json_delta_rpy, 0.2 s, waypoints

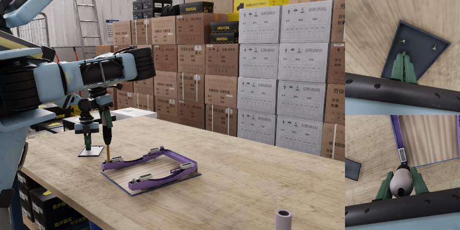R 449 11 203, 21 -3 -98, -16 -99 -1, 35. L 523 316 16, -9 -14 -99, 83 -56 0, 2. Base. Camera -234 -1089 514, 67 71 -22, 72 -69 -2

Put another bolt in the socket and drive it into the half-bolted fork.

{"right": {"position": {"x": 0.0, "y": 0.0, "z": 2.0}, "rotation": {"roll": -0.2, "pitch": 0.3, "yaw": -0.9}, "grip": 0.00}, "left": {"position": {"x": -0.1, "y": 0.7, "z": -1.4}, "rotation": {"roll": 0.2, "pitch": 0.2, "yaw": 0.0}, "grip": 0.00}, "base": {"forward": -0.2, "left": 0.0, "turn_left": 0.0}}
